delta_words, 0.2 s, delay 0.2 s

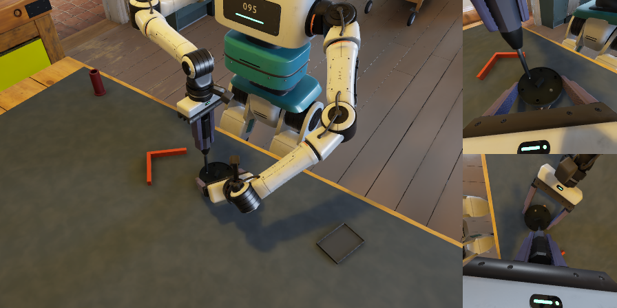R -78 759 780, 1 100 -1, -68 0 -74, 32. L -46 903 770, -31 57 76, 92 0 38, 109. Base. Camera 930, 0 72 69, 100 0 0

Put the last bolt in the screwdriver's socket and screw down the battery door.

R right 1 up 1 away 2 tipaway 0 close 32 L right 0 tipaway 0 close 10 B500500500
